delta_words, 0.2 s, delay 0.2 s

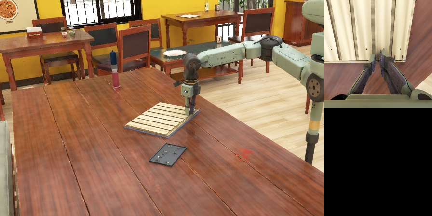R 96 657 1496, -7 99 8, 52 -4 85, 11. Base. Camera 690, -2 39 92, 100 5 0

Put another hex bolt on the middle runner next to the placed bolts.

R left 1 up 6 near 3 B500500500
